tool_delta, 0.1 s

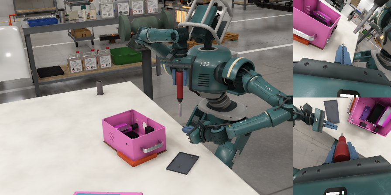R 122 505 1406, -1 100 -2, -94 0 35, 34. L 141 714 1357, -56 26 79, 73 -28 62, 2. Base. Camera 833, -2 38 93, 100 5 0

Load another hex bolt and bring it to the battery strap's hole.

R500500503500500500466 L507512506497514524498 B500500500
